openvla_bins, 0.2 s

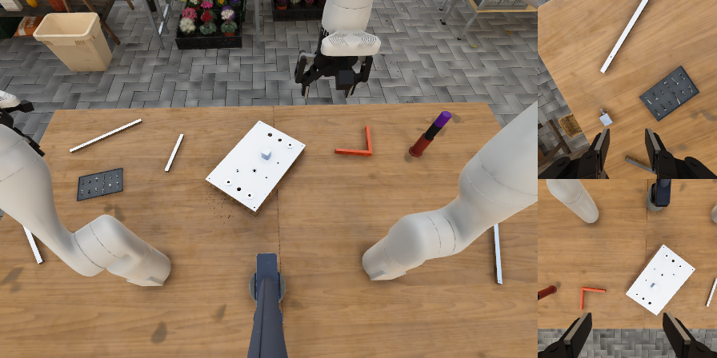R 127 -191 574, 0 49 87, -100 2 -1, 85. L -705 -89 776, 0 49 87, 92 34 -19, 46. Camera 808, 0 -49 -87

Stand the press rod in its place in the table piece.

128 128 128 128 128 128 255 125 130 131 128 110 96 139
